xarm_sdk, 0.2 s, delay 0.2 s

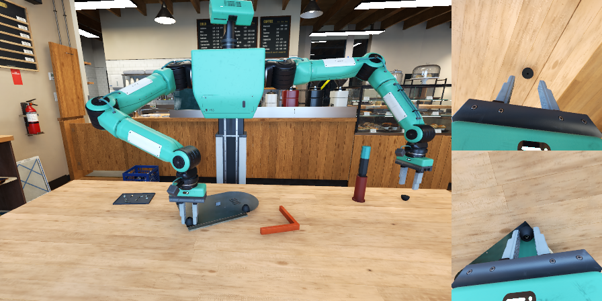R 524 -96 39, 0 0 -100, 0 -100 0, 27. L 251 754 74, 0 0 -100, -97 -24 0, 46. Base. Camera 1146 82 431, -97 -9 -24, -9 100 -1
right.set_servo_cartesian([524.0, -96.1, 38.8, -180.0, -0.1, 0.1])
right.set_gripper_position(209)
left.set_servo_cartesian([251.0, 753.5, 73.7, 180.0, -0.1, -76.0])
left.set_gripper_position(358)
base.move(0.0, 0.0, 0.0)

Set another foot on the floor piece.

right.set_servo_cartesian([524.9, -95.2, 38.9, -180.0, -0.1, 0.1])
right.set_gripper_position(325)
left.set_servo_cartesian([250.8, 754.1, 73.3, 180.0, -0.1, -76.1])
